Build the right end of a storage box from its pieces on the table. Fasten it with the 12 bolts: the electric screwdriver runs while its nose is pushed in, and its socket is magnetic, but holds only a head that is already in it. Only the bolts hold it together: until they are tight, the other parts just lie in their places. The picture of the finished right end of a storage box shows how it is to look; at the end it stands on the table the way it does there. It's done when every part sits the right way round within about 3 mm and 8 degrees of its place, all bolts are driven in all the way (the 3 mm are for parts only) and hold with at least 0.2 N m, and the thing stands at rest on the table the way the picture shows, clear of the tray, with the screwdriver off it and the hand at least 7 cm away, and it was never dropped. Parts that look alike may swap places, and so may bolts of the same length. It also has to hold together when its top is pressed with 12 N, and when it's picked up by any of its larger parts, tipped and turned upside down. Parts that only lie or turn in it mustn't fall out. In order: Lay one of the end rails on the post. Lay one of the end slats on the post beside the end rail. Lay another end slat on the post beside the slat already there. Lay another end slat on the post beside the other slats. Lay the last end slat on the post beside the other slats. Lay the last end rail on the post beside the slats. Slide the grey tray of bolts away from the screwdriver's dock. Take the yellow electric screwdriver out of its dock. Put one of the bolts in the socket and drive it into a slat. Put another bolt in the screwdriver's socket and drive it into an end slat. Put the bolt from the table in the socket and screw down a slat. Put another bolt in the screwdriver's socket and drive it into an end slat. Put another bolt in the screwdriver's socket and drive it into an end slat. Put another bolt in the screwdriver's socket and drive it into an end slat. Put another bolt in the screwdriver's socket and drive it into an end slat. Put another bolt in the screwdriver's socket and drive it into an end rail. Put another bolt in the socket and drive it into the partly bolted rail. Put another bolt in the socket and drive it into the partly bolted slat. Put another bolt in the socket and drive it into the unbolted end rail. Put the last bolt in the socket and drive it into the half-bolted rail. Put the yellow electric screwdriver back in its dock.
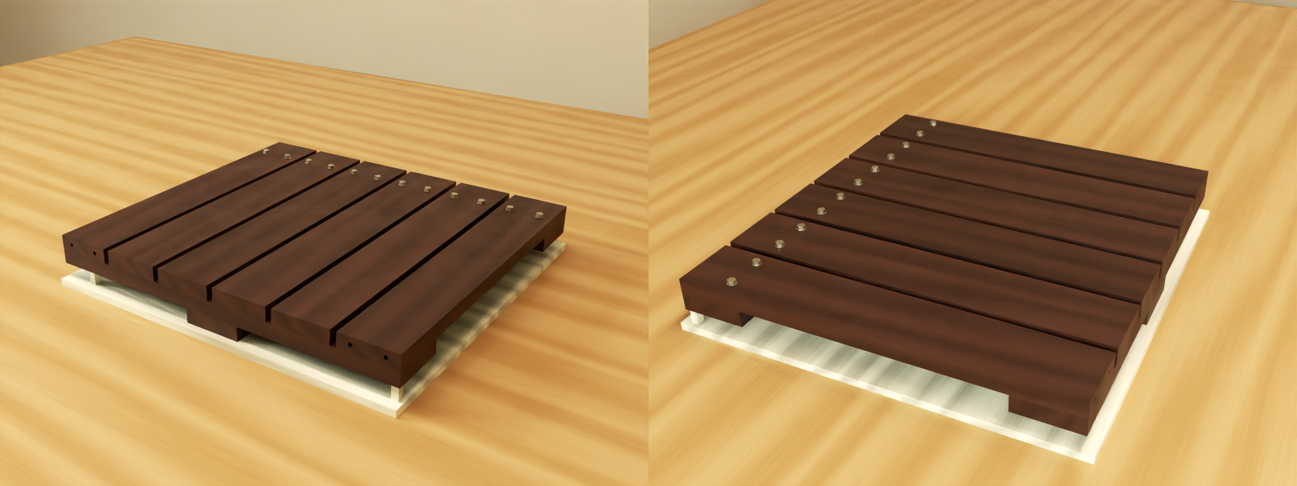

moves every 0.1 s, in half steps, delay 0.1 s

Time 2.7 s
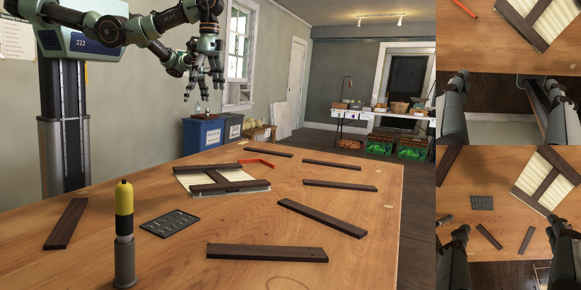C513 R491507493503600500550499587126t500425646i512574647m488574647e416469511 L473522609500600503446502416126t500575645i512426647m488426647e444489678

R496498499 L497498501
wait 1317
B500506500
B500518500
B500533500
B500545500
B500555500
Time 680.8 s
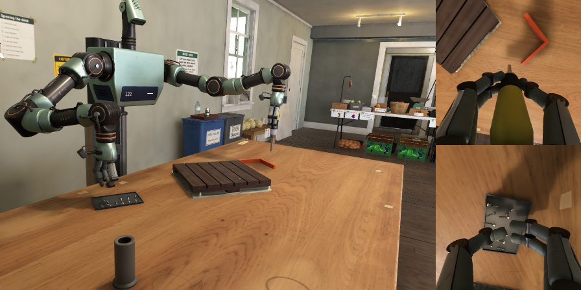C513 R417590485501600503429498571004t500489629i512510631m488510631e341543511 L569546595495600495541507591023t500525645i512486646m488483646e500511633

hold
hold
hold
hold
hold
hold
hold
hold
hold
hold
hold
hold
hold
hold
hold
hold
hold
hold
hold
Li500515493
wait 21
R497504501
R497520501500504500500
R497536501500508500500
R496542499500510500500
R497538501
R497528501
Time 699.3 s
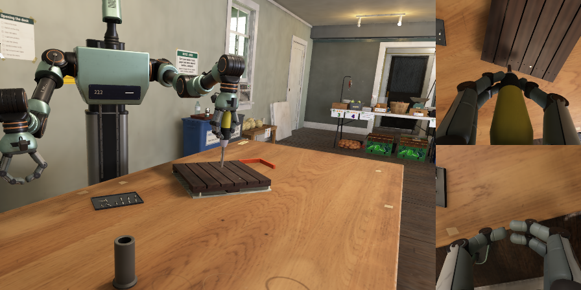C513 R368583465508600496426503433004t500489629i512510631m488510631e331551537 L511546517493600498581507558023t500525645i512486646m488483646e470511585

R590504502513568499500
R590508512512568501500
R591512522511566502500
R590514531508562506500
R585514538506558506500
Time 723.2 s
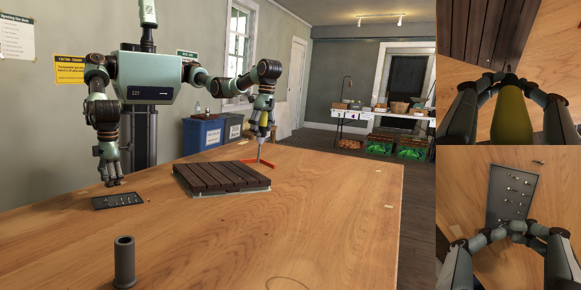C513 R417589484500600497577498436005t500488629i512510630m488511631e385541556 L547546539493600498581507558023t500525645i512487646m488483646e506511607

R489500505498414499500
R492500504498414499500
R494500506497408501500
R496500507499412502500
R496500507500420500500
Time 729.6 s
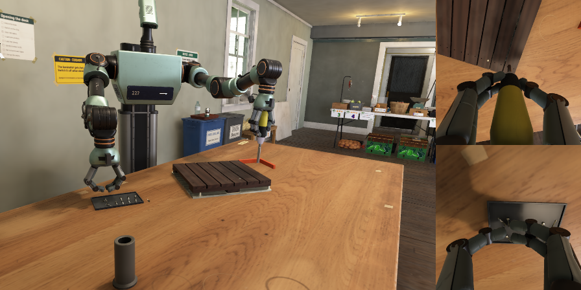C513 R414597485503600499581498559005t500488629i512510630m488511631e382546558 L547546539493600498581507558023t500525645i512487646m488483646e506511607

R496528507
R497516505498502499500
R499508504498504499500
R502500504498520499500
R507498507500538500500
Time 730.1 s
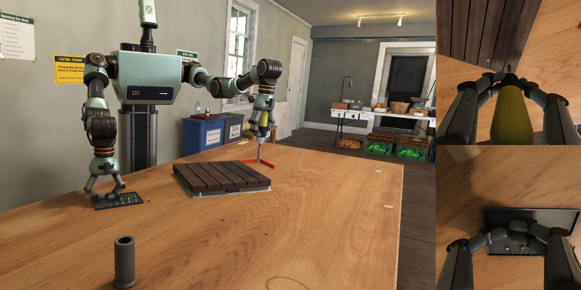C513 R413602486503600498582498557005t500488629i512510630m488511631e381548560 L547546539493600498581507558023t500525645i512487646m488483646e506511607

R509496508500550500500
R512496508500554500500
R508494506500544500500
R505488503500530500500
R498478499497532501500
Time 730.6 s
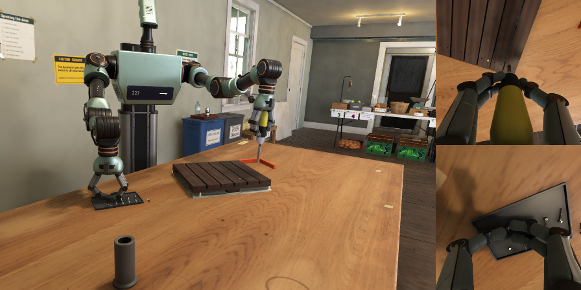C513 R416601488502600497599498517005t500488629i512510630m488511631e383548560 L547546539493600498581507558023t500525645i512487646m488483646e506511607

R494470494494544498500
R494464491491562496500
R493460488487580494500
R492464487488578492500
R492470487490568493500
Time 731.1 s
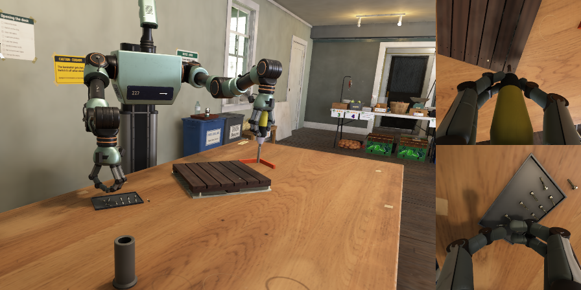C513 R415592485501599487592494460005t500488629i512510630m488511631e382549561 L547546539493600498581507558023t500525645i512487646m488483646e506511607

R494480494493542496500
R498490499497518498500
hold
hold
hold
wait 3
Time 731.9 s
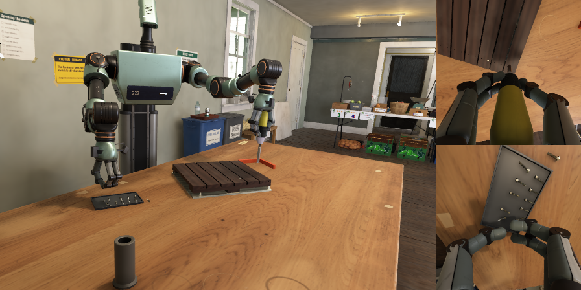C513 R415590484501599484582490444005t500488629i512510630m488511631e381549561 L547546539493600498581507558023t500525645i512487646m488483646e506511607

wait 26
Li500514494
hold
hold
hold
hold
hold
hold
hold
hold
hold
hold
hold
hold
hold
hold
hold
R498500503
R499512504502498497500
R503528507507496493500
R503538509510494492500
R503538509509494494500
R503532507505496496500
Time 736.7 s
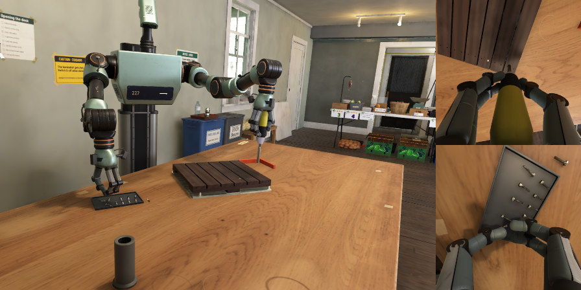C513 R415598485506599490584490446005t500488629i512510630m488511631e380549561 L546546539493600498581507558023t500525645i512487646m488483646e506511607

R501526506
R499516504
R499510504t500504500i500497500m500496500
R499504502t500505500i500495500m500495500
R499502502t500505500m500495500
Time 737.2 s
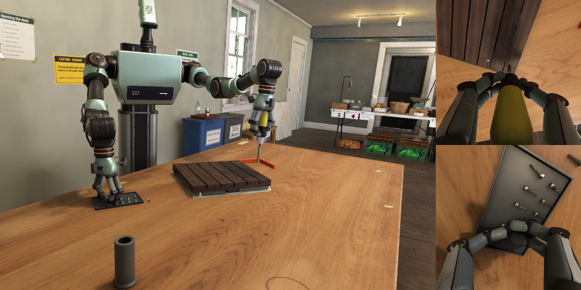C513 R416603485506599491584490447002t500490629i512509631m488509631e380550561 L547546539493600498581507558023t500525645i512487646m488483646e506511607

Rt500500499i500499500m500499500
Rt500504498i500497498m500496498
Rt500508494i500493495m500492495
Rt500512493i500490494m500490494
Rt500508494i500493496m500493495
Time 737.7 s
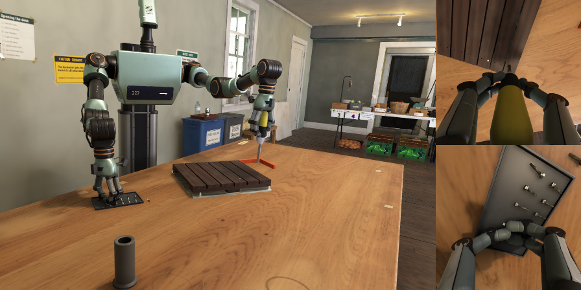C513 R416603485506599491584490447000t500495627i512504629m488503629e380550561 L547546539493600498581507558023t500525645i512487646m488483646e506511607

Rt500506497i500494498m500496498
Rm500496498
Rt500507496
R499494502i500493497m500495497
R499486502t500508494m500494496
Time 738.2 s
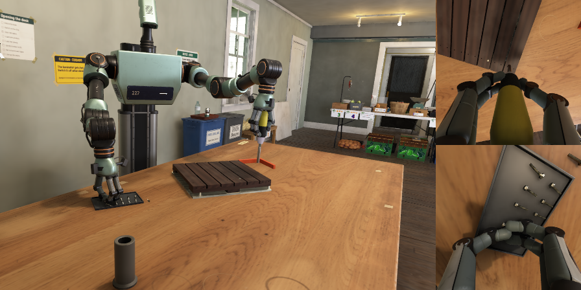C513 R416603485506599491584490447000t500496628i512504629m488502629e380550561 L547546539493600498581507558023t500525645i512487646m488483646e506511607

R499472502t500508495m500494497
R499462502
R499454502
R498454503t500507495m500495497
R498468503t500506496
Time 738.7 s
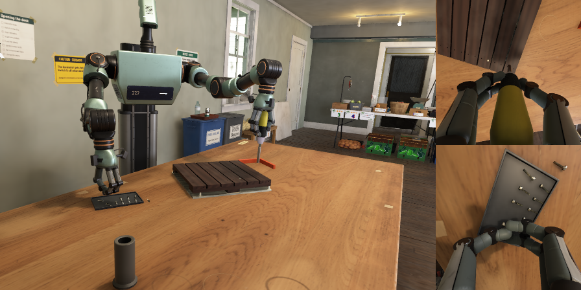C513 R416595485507599491584490447000t500496628i512504630m488502629e380549560 L547546539493600498581507558023t500525645i512487646m488483646e506511607

Ri500494497
hold
R499498502m500496497
Rm500496498
hold
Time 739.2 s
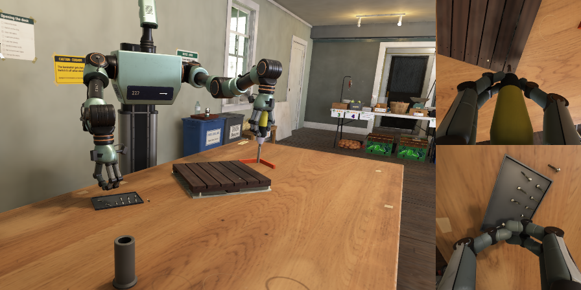C513 R416592485506599491584490447000t500496628i512504630m488502629e380548560 L547546539493600498581507558023t500525645i512487646m488483646e506511607

hold
Rt500505497
Ri500495497m500496498
hold
Rm500497498
Ri500496498
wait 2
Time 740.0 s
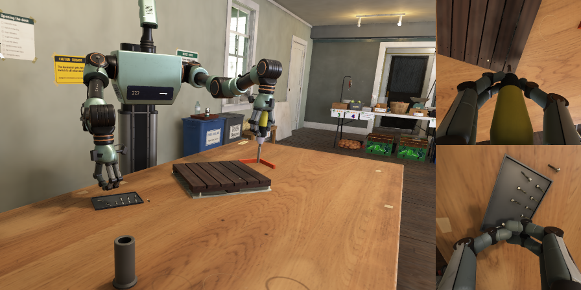C513 R416592485506599491584490447000t500497628i512504630m488503630e380548560 L547546539493600498581507558023t500525645i512487646m488483646e506511607

Rt500504498
Rt500503498m500497498 Lt500478491
hold
Ri500497498
hold
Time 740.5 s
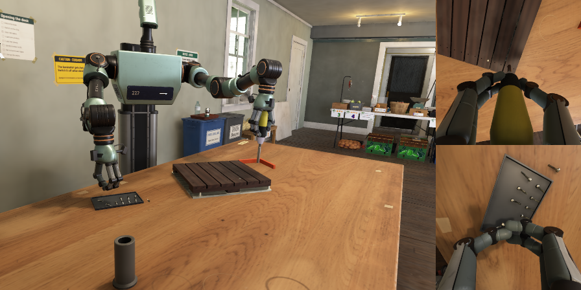C513 R416592485506599491584490447000t500497629i512503631m488503630e380548560 L547546539493600498581507558023t500525645i512487646m488483646e506511607

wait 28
R499494502
R499488502
R499480502
R499474502
R500472500
R500476500
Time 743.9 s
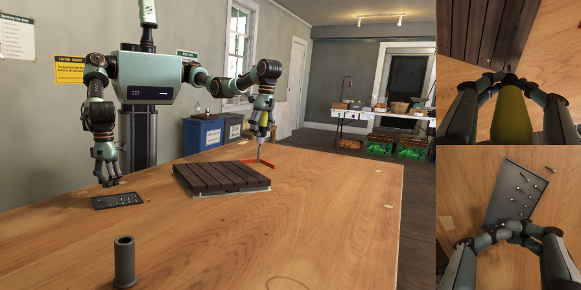C513 R416589485506599491584490447000t500497629i512503631m488503630e380547559 L547546539493600498581507558023t500525645i512487646m488483646e506511607

R499484502
hold
R498496503
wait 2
R499498502
hold
B500494500
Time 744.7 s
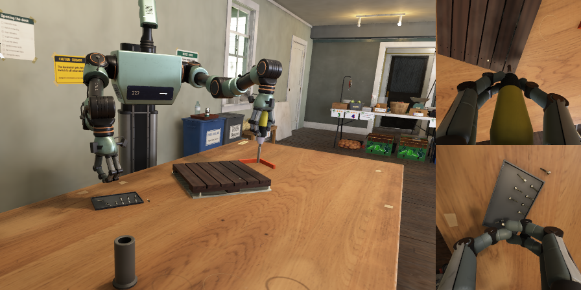C513 R416586485506599491584490447000t500497629i512503631m488503630e381547558 L547546539493600498581507558023t500525645i512487646m488483646e506511607

B501481500
B502466500
B503452499
B504445499
B504442499
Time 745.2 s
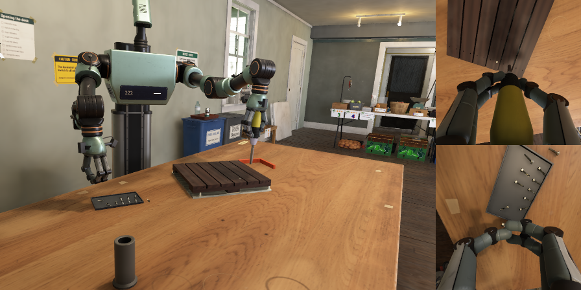C513 R406586479506599491584490447000t500497629i512503631m488503630e370546552 L536546533492600498581507558023t500525645i512487646m488483646e495511600

B503443500
B503452500
B502463499
B501479499
hold
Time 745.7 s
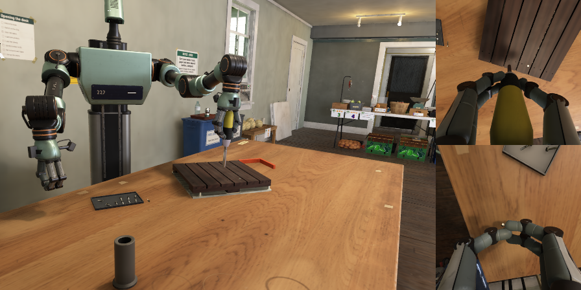C513 R380587463507599491584490446000t500497629i512503631m488503630e345547536 L510546516493600499581506558023t500525645i512487646m488483646e470511584

hold
hold
hold
hold
hold
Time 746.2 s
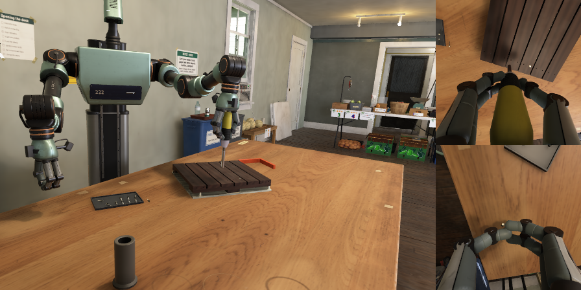C513 R381586463506599491584490447000t500497629i512503631m488503630e345547536 L511546517493600498581507558023t500525645i512487646m488483646e470511584

hold
hold
hold
hold
hold
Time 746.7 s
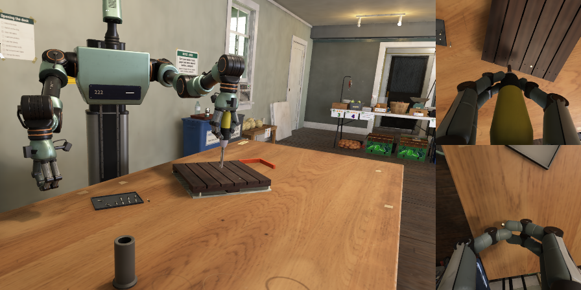C513 R380586463506599491584490446000t500497629i512503631m488503630e345547536 L511546517493600498581507558023t500525645i512487646m488483646e470511584

hold
hold
hold
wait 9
L488496499495502504500
L475496491488502514500
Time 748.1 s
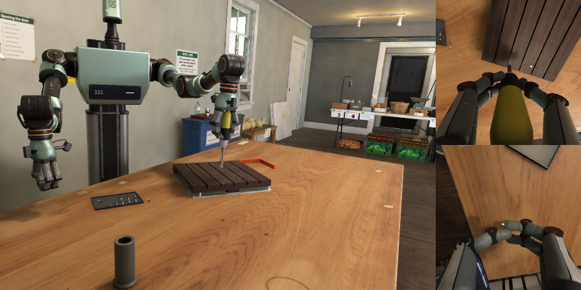C513 R380586463506599491584490447000t500497629i512503631m488503630e345547536 L511546517493600498581507558023t500525645i512487646m488483646e470511584

L452500482479504527500
R501496503499504497500 L429502477473506537500
R508494510503516492500 L415508477470506542500
R515488517507530483500 L411510479473504540500
R526484527512548472500 L408516480477502538500
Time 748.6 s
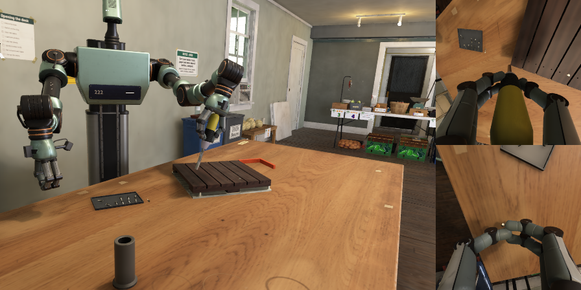C513 R382585465511599492577486437000t500497629i512503631m488503630e344548537 L493549510462590477575544548023t500525645i512487646m488483646e470523588

R534484535517566463500 L402520478480500537500
R538486540524572461500 L402522478483500537500
R538488540527572460500 L399524478483500537500
R539494538533570462500 L400526481485500533500
R538502537537564462500 L408526487487500530500
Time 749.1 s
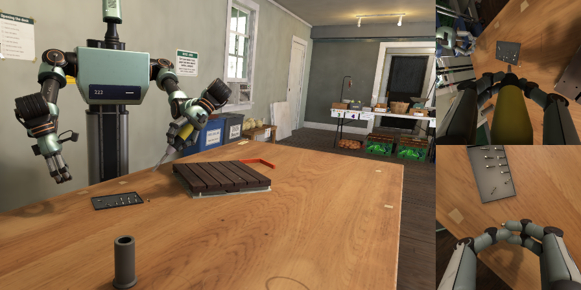C513 R394582474541591496519487403000t500497629i512503630m488503630e336555543 L467557504436568465556573539023t500525645i512487646m488483646e462538592

R539508538543564461500 L407528488487498530500
R539514538550564461500 L408528490489498531500
R539516538553560461500 L421526493492498526500
R538518537549550466500i500497498 L448516494493500517500
R537514534542538473500 L472508498496500509500
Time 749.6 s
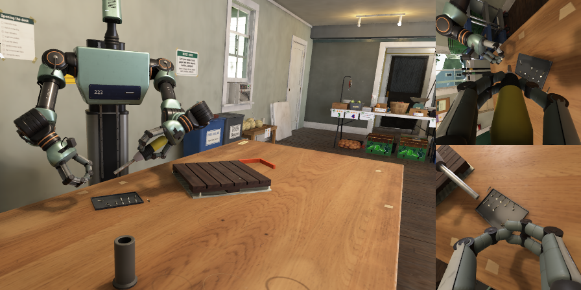C513 R405586484569573502468532411000t500497629i512503630m488503630e330563552 L445565500423548459537587533023t500525645i512487646m488483646e451548595

R538504530532526481500
R529494522517514489500 L498498503499500502500
R519492515505506496500
R508494510
L501496503
